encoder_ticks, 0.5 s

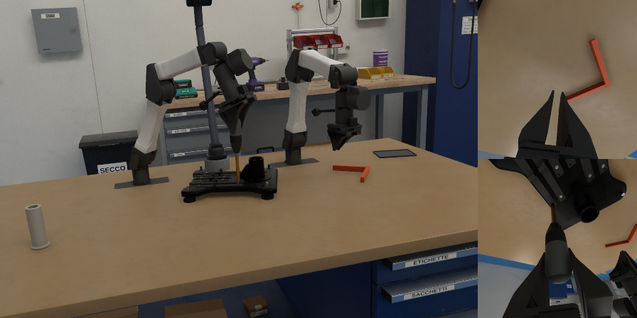R joints 47 27 48 81 90 0, 344 5 981, 27 29 -92, -73 68 0, 37. L joints -12 9 96 75 90 0, 324 358 876, 0 0 -100, -21 98 0, 12. Camera 1686 -300 1251, -94 22 -26, 24 97 -6
2585,2350,2598,2974,3073,2047,37,1907,2153,3136,2903,3073,2046,12

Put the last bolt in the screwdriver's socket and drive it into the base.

2585,2352,2603,2969,3073,2047,27,1907,2153,3136,2903,3073,2046,12
